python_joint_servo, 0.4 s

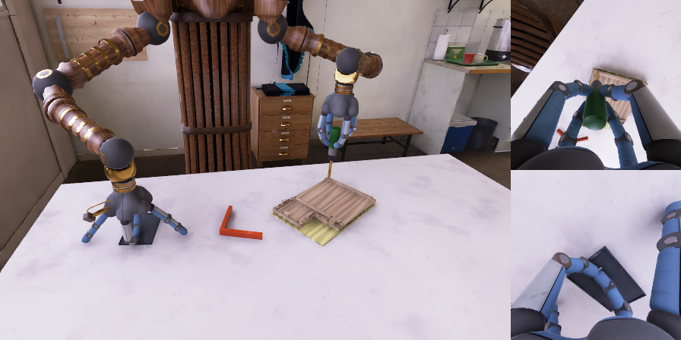R joints 52 71 -102 89 71 -78 -136, 704 -312 3, 0 0 -100, -100 6 0, 0, tips 0 -7 162, 141 0 162, 0 8 162, -140 0 163. L joints 80 72 -89 127 77 -101 -43, 508 383 187, -1 -3 -100, -3 100 -3, 29, tips 0 25 178, 24 0 178, 0 -24 178, -24 0 178. Torso joints 319. Base. Camera 1467 -108 629, -86 18 -48, 19 98 1
right.servo_j([0.904, 1.240, -1.776, 1.549, 1.236, -1.366, -2.368])
right.gripper.move(0.000)
right.move_thumb(0.000, -0.007, 0.162)
right.move_index(0.141, 0.000, 0.162)
right.move_middle(0.000, 0.008, 0.162)
right.move_ring(-0.140, 0.000, 0.163)
left.servo_j([1.397, 1.250, -1.552, 2.219, 1.352, -1.764, -0.742])
left.gripper.move(0.029)
left.move_thumb(0.000, 0.025, 0.178)
left.move_index(0.024, 0.000, 0.178)
left.move_middle(0.000, -0.024, 0.178)
left.move_ring(-0.024, 0.000, 0.178)
torso.move(0.319)
base.move(0.000, 0.000, 0.000)

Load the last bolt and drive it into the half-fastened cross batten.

right.servo_j([0.903, 1.240, -1.776, 1.547, 1.236, -1.366, -2.369])
right.move_thumb(0.000, -0.002, 0.159)
right.move_index(0.128, 0.000, 0.171)
right.move_middle(0.000, 0.001, 0.157)
right.move_ring(-0.127, 0.000, 0.171)
left.servo_j([1.397, 1.247, -1.558, 2.216, 1.348, -1.761, -0.744])
left.gripper.move(0.012)
left.move_thumb(0.001, -0.001, 0.162)
left.move_index(-0.017, 0.000, 0.149)
left.move_middle(0.002, 0.016, 0.150)
left.move_ring(0.013, -0.002, 0.152)
